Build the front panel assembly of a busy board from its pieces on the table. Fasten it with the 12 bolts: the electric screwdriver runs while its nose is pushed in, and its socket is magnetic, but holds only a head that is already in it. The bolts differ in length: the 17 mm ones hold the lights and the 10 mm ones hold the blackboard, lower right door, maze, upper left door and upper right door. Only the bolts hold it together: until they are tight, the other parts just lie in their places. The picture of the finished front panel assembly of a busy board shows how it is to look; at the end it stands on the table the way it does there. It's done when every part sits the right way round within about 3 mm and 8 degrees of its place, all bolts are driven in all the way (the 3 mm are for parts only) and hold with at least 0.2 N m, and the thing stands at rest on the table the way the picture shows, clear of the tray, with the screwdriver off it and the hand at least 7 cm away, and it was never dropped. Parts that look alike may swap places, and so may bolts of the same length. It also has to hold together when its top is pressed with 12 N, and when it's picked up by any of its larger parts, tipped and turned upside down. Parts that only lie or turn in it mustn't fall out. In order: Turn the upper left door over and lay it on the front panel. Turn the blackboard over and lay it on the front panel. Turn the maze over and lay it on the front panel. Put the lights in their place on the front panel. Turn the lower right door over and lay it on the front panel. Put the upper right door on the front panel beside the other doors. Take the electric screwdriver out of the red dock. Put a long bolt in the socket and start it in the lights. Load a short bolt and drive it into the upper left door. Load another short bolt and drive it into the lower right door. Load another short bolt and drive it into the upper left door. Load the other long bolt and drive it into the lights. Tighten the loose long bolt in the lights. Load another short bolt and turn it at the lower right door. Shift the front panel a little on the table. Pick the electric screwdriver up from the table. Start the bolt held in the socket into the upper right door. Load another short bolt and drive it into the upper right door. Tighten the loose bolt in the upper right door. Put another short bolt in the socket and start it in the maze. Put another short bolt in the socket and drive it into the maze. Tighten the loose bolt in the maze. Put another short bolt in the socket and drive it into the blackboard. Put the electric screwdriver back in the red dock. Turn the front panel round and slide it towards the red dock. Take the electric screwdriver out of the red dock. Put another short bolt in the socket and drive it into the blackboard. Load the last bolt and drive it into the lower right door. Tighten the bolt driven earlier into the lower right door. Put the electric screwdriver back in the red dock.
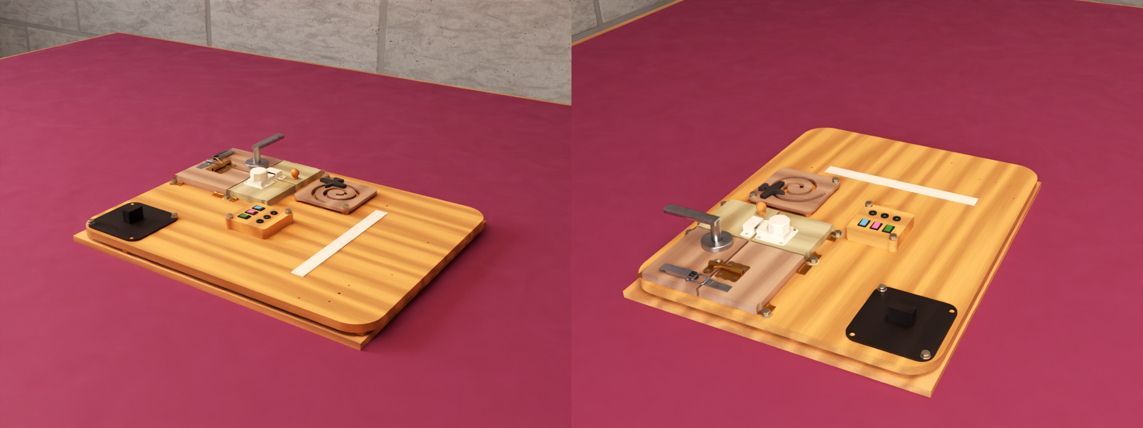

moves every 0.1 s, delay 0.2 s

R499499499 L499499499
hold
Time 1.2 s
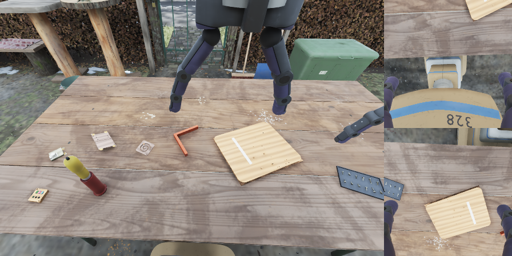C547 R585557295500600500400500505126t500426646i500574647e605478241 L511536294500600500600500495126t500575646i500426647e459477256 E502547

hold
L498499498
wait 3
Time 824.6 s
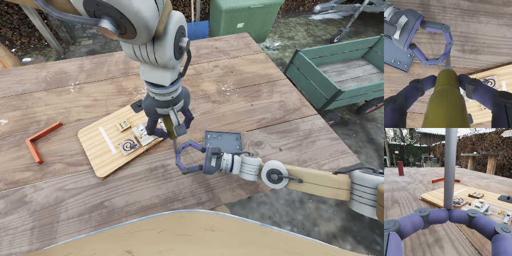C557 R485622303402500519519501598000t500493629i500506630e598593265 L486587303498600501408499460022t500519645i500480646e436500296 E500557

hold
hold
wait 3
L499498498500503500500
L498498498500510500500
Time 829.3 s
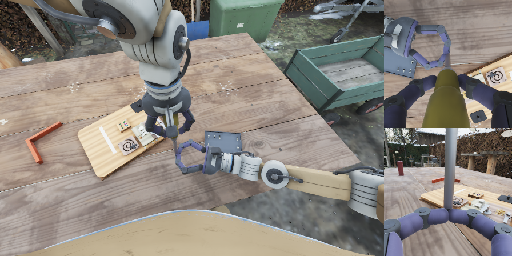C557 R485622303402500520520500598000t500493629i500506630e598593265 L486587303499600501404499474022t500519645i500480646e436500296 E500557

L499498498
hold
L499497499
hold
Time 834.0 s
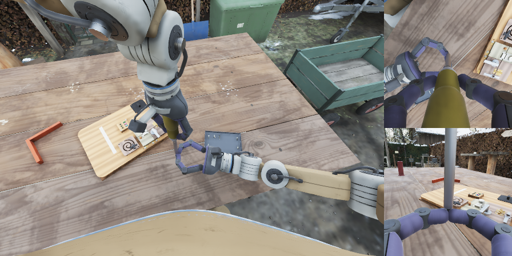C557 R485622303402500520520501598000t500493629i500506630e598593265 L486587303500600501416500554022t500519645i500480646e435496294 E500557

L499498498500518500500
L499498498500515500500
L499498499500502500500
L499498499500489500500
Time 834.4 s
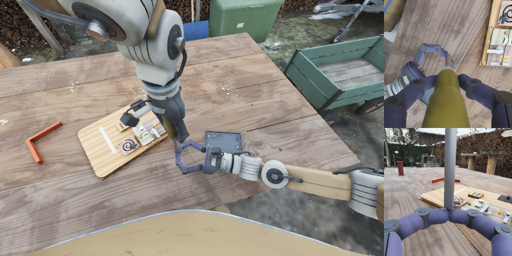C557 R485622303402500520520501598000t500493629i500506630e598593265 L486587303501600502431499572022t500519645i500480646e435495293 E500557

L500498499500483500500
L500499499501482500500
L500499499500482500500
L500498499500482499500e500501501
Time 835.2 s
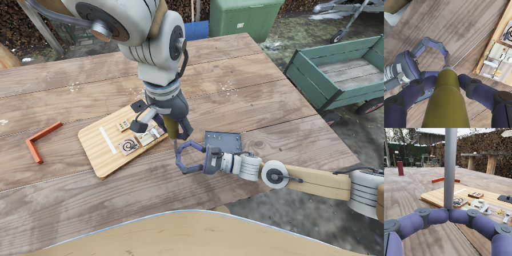C557 R485622303402500520520501598000t500493629i500506630e598593265 L486587303500600502412499547022t500519645i500480646e435496294 E500557

L499498498501482500500
L499498498501483500500
L500498499500483500500
L500498499500482500500
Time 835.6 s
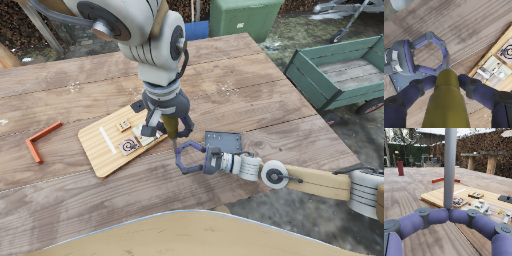C557 R485622303402500520520501598000t500493629i500506630e598593265 L486587303499600502402499521022t500519645i500480646e435497295 E500557

L500499499500482500500
L499499499500483500500e501501500
L499498499500483500500
L499498499500482500500
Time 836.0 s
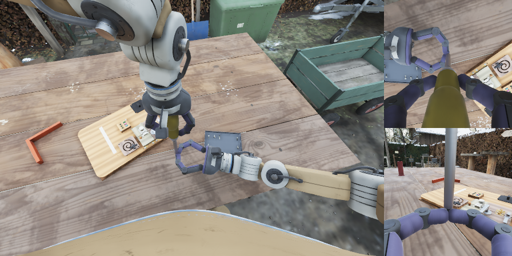C557 R485622303402500520520501598000t500493629i500506630e598593265 L486587303499600502400499495022t500519645i500480646e436499296 E500557

L500498499500482500500
L499498499500484500500
L499498499500489500500
hold
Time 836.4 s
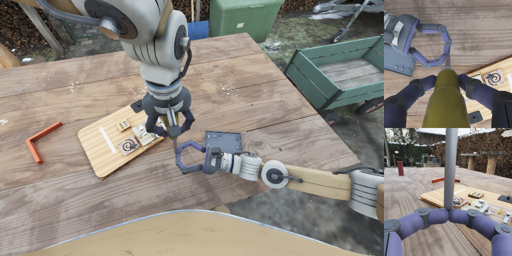C557 R485622303402500520520501598000t500493629i500506630e598593265 L486587303498600501405499469022t500519645i500480646e436499296 E500557

L499498498
L499497498
hold
L499497499
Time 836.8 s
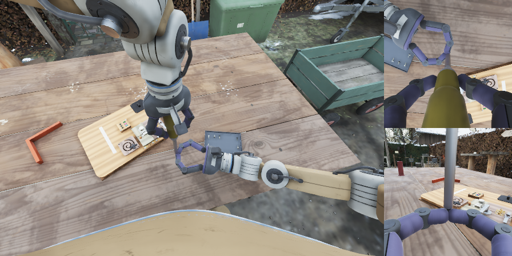C557 R485622303402500520520501598000t500493629i500506630e598593265 L486587303498600501408498460022t500519645i500480646e436500296 E500557

L499497499
hold
hold
hold
hold
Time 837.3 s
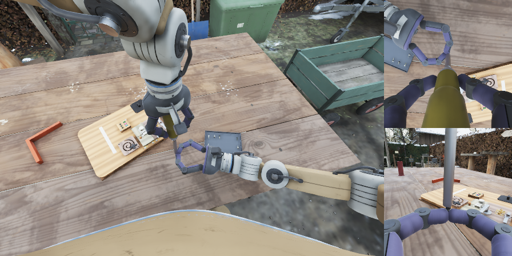C557 R485622303402500520520501598000t500493629i500506630e598593265 L486586303498600501408498460022t500519645i500480646e436500296 E500557

hold
L499497499
Le500494497
L499496499500501500500
L499495499500504500500
L500494500500509499500
L499495501500516499500
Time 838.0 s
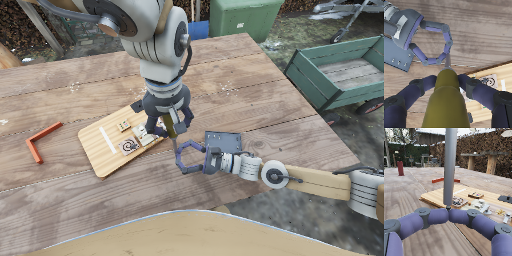C557 R485622303402500520520500598000t500493629i500506630e598593265 L486586303498600501408498461022t500519645i500480646e436498295 E500557

L499497501500522500500
L500498502501527500500
L500498502501526500500e500495497
L499499502500524500500
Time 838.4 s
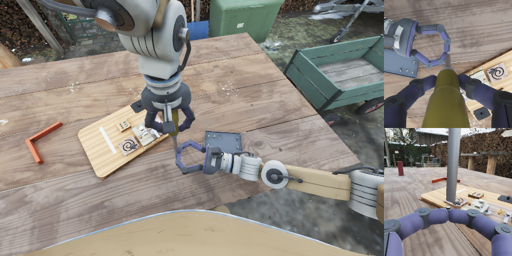C557 R485622303402500520520501598000t500493629i500506630e598593265 L486585304499600501401499487022t500519645i500480646e436497295 E500557

L499499502500518499500
L499499501500510499500
L499499499500504500500
hold
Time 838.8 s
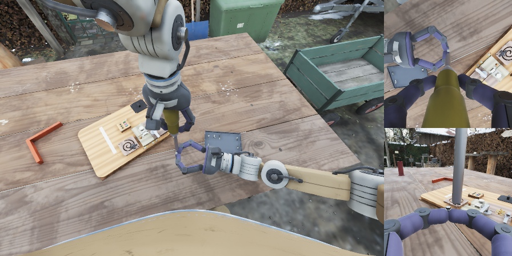C557 R485622303402500520520501598000t500493629i500506630e598593265 L486585305500600502402500518022t500519645i500480646e435496294 E500557

hold
hold
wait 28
L499498499500499500500
L499499497500493500500
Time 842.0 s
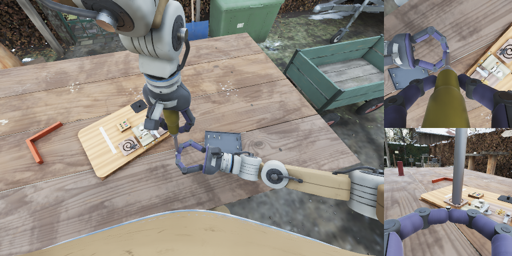C557 R485622303402500520520501598000t500493629i500506630e598593265 L486585305500600501402500520022t500519645i500480646e435496294 E500557

L499500495500486500500
L498500494501484500500
L498500494501484500500
L499500495500484500500e500501501
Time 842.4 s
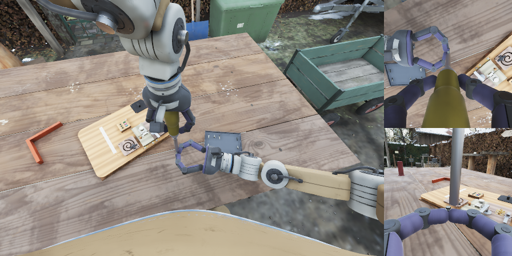C557 R485622303402500520520501598000t500493629i500506630e598593265 L486586304499600501400499506022t500519645i500480646e435496294 E500557

L499500497500484500500
L499499499500484500500
L499499499500484500500
L500498498500483500500
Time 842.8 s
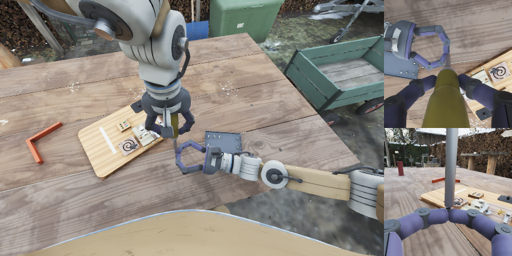C557 R485622303402500520520500598000t500493629i500506630e598593265 L486587303499600502402499482022t500519645i500480646e436497295 E500557

L500498498500486499500
L499498498500492500500
L498499498500498500500
hold
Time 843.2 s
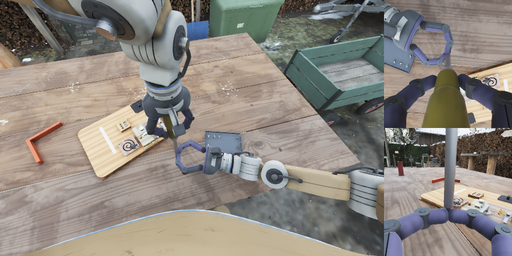C557 R485622303402500520520501598000t500493629i500506630e598593265 L486587303499600501408500461022t500519645i500480646e436499296 E500557

L498498499
L498498500
L499498500
hold
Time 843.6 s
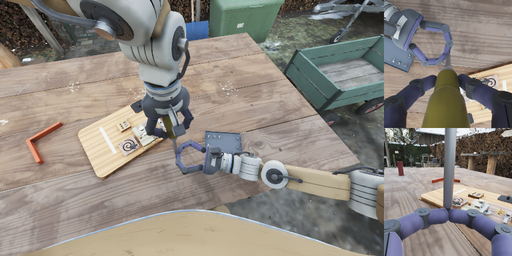C557 R485622303402500520520501598000t500493629i500506630e598593265 L485587303499600501408499461022t500519645i500480646e435499296 E500557

L501498499
L501499498
hold
hold
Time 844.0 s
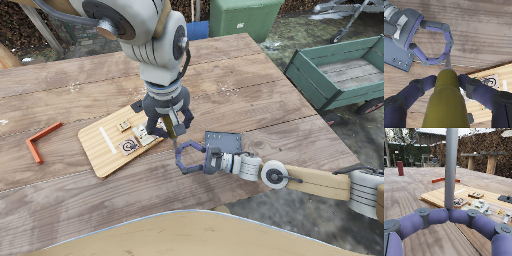C557 R485622303402500520520501598000t500493629i500506630e598593265 L486587303499600501408499461022t500519645i500480646e436499296 E500557

L498498499
hold
Ri500494496
hold
hold
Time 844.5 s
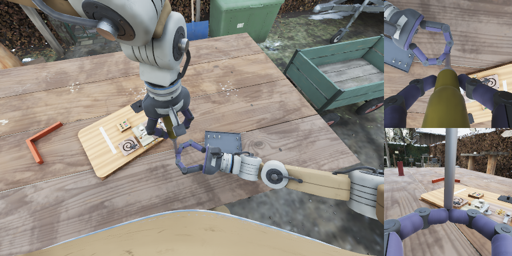C557 R485622303402500520520501598000t500493629i500506630e598593265 L486587303499600501408499461022t500519645i500480646e435499296 E500557

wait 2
L499498498500505500500
L499498498500512500500
L498498499500517500500
L498498499500518500500e499496497
L499498499500518500500
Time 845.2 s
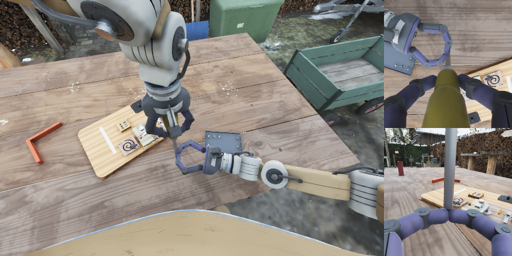C557 R485622303402500519519501598000t500493629i500506630e598593265 L486587303499600501405499469022t500519645i500480646e435499296 E500557

L499498499500518500500
L499498499500518500500
L499499499500517500500
L499499499500517500500
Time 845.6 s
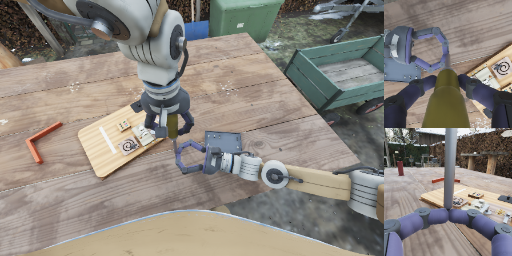C557 R485622303402500520520501598000t500493629i500506630e598593265 L485587303499600501400499499022t500519645i500480646e435497295 E500557

L499498499501518500500
Ri500494497 L499498499501518500500
L500498499500518500500e501496497
L499498499500517500500
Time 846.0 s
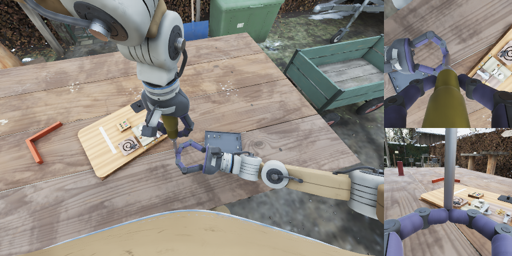C557 R485622303402500520520501598000t500493629i500507630e598593265 L485587303500600502403500525022t500519645i500480646e435496294 E500557

L499498499500517500500
L499498499500518500500
L499498499500518500500
L499498499501518500500
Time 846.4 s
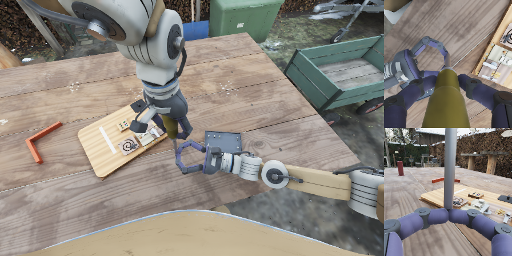C557 R485622303402500520520501598000t500493629i500506630e598593265 L486587303500600501413500550022t500519645i500480646e435495293 E500557

L499498499501518500500
L499498499500517500500
L499499499500517500500
L499499499500508500500
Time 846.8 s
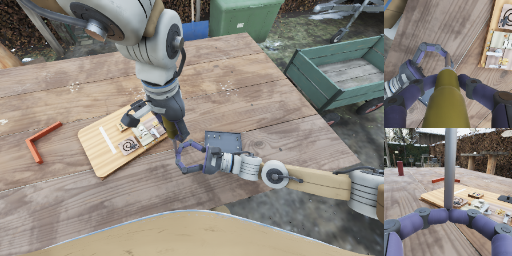C557 R485622303402500520520500598000t500493629i500507630e598593265 L486587303501600501430500571022t500519645i500480646e435494293 E500557

L500498499500493500500e501499500
L500498499500484500500
L500498499501482500500
L499499499501481499500
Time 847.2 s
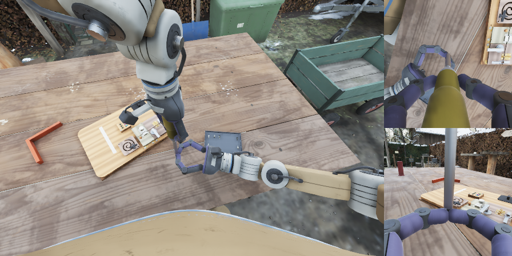C557 R485622303402500520520501598000t500493629i500507630e598593265 L486587303501600501432500573022t500519645i500480646e435494293 E500557

L499499499500482499500
L499498499500482500500
L499498499500483500500
Ri500494496 L499498498500483500500
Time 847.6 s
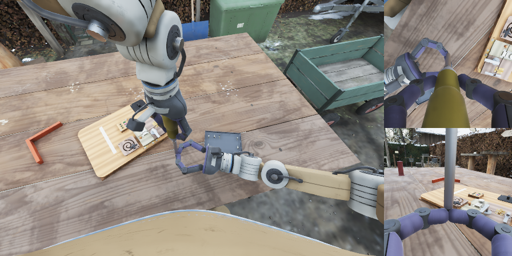C557 R485622303402500520520501598000t500493629i500507630e598593265 L486587303501600501414500552022t500519645i500480646e435495294 E500557

L499498498501482500500e501501500
L499498498501482500500
L499498499500482500500
L499499499500483500500
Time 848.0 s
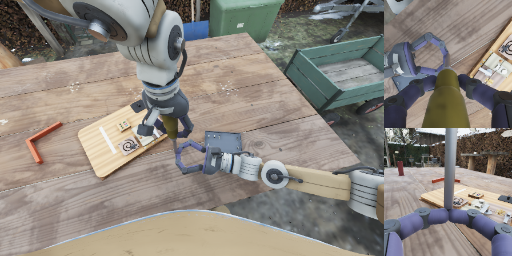C557 R485622303402500519519501598000t500493629i500507630e598593265 L485587303500600502405500531022t500519645i500480646e435496294 E500557

L500499498500483500500
L500498498500482500500
L500498499500482500500
L500498499500482500500e502501500
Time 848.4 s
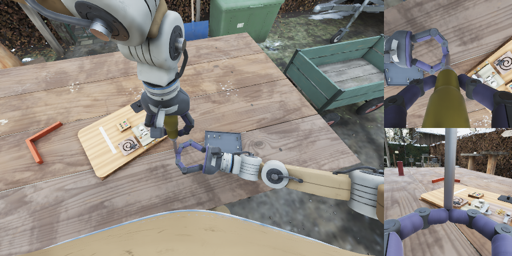C557 R485622303402500520520501598000t500493629i500507630e598593265 L485587303500600502400500505022t500519645i500480646e435497295 E500557

L499498499500482500500
L499498499500483500500
L499499499500483500500
L499499499500487500500
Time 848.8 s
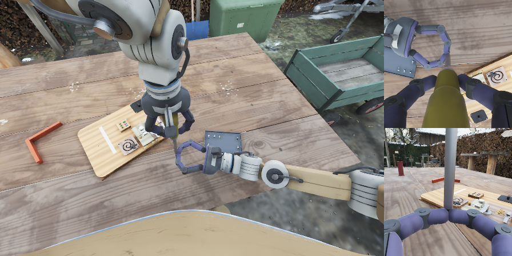C557 R485621303402500520520501598000t500493629i500507630e598593265 L486586303499600501403499475022t500519645i500480646e435498295 E500557

hold
L499498498
L499497498
hold
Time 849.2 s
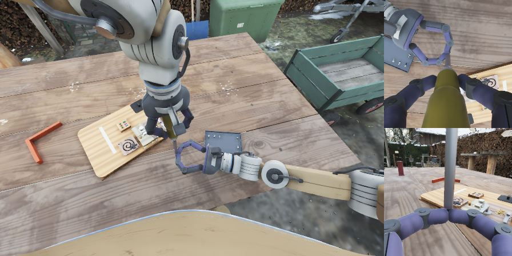C557 R485622303402500520520501598000t500493629i500507630e598593265 L486587303499600501408499461022t500519645i500480646e435499296 E500557

L499497499
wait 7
L500498499
hold
hold
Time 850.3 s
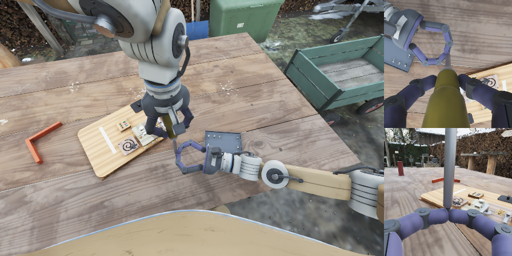C557 R485621303402500520520501598000t500493629i500507630e598593265 L485586303499600501408499461022t500519645i500480646e435498296 E500557

L499499498
hold
hold
L498498499
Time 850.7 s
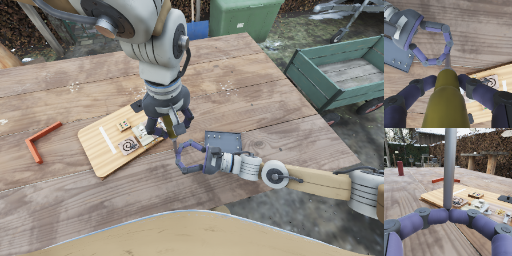C557 R485622303402500520520501598000t500493629i500507630e598593265 L486586303499600501408499461022t500519645i500480646e436498296 E500557

hold
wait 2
L500499499
hold
hold
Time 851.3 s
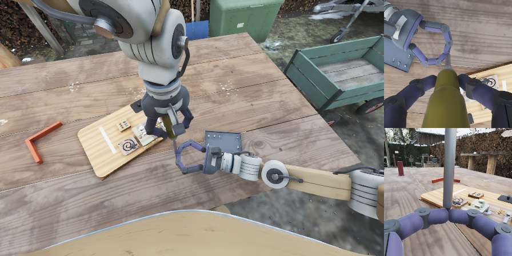C557 R485622303402500520520501598000t500493629i500507630e598593265 L485586303499600501408499461022t500519645i500480646e435499296 E500557

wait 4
L499498499501502500500
L499498499501509500500
L499498498500515500500
L499498499500517500500
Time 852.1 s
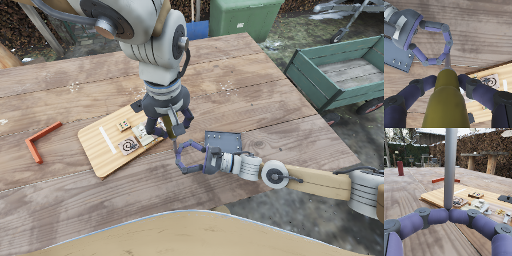C557 R485622303402500520520501598000t500493629i500507630e598593265 L486586303499600501408499462022t500519645i500480646e435498296 E500557

L499498499500518500500
L499498499500518500500e500495498
L499498499500518500500
L499498498500517500500
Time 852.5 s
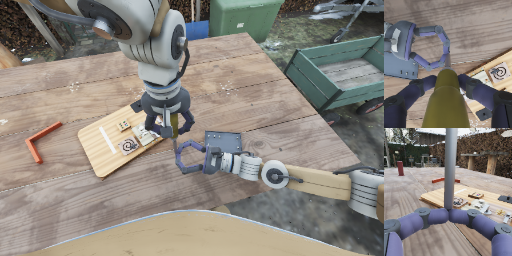C557 R485621303402500520520501598000t500493629i500507630e598593265 L486586303499600502401499485022t500519645i500480646e435498295 E500557

L499498498500517500500
L499498499500518500500
L499498499500518500500
L499498499500518500500
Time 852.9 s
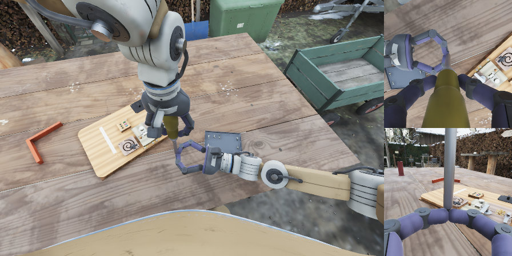C557 R485622303402500519519501598000t500493629i500507630e598593265 L486587303500600502401499512022t500519645i500480646e435497295 E500557

L499498499500518500500
L499498500500517500500
L499498500500517500500e500496497
L499498499500517499500
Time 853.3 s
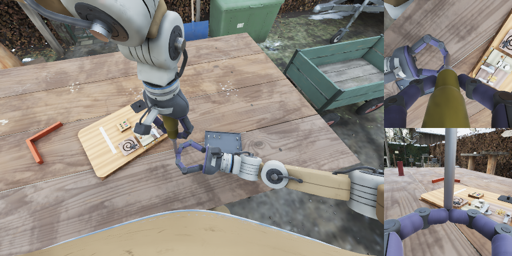C557 R485622303402500520520501598000t500493629i500507630e598593265 L486587303500600501408499538022t500519645i500480646e435496294 E500557

L499498498500518500500
L499498499501518500500
L499498499501517500500
L499498499500518500500
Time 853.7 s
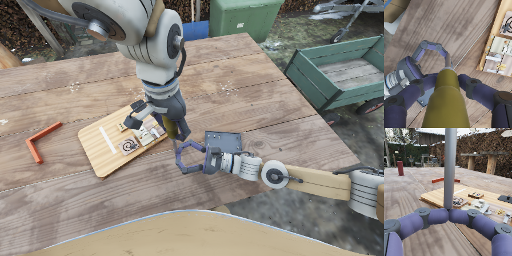C557 R485622303402500520520501598000t500493629i500507630e598593265 L486587303501600501421500561022t500519645i500480646e435494293 E500557

L499498499500514500500
L500498499500500500500
L500498499500487500500
L500499498500482499500
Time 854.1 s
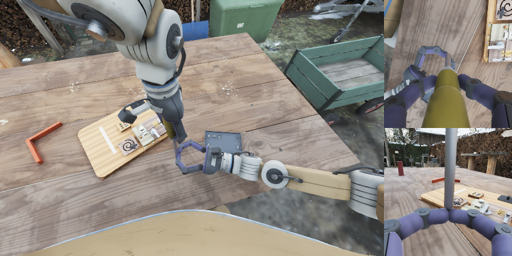C557 R485622303402500520520501598000t500493629i500507630e598593265 L486587303501600501438500579022t500519645i500480646e435494293 E500557

L499498499500482499500e500501501
Rt500504498 L499498499500482500500
L499498499500482500500
L499498499500482500500
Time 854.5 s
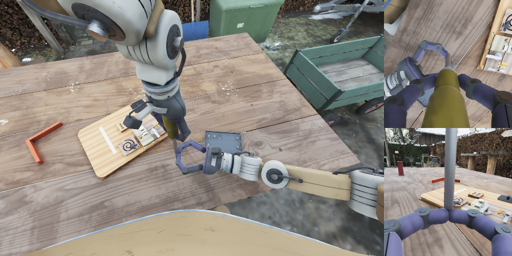C557 R485622303402500520520501598000t500493629i500507630e598593265 L486587303501600501420500560022t500519645i500480646e435495293 E500557

L499498499500482500500
L499498498501483500500
L499498498501482500500
L499498498500482500500
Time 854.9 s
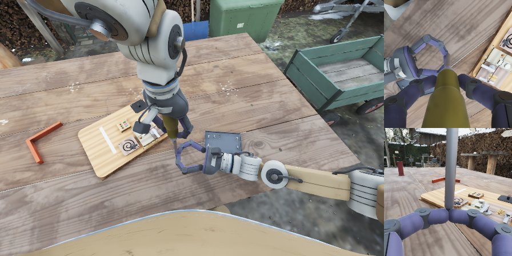C557 R485622303402500520520501598000t500493629i500507630e598593265 L485587303500600501407500537022t500519645i500480646e435496294 E500557

L500498498500482500500
L500499499500483500500
L499499499500483500500e501501500
L499498498500482500500i500544474
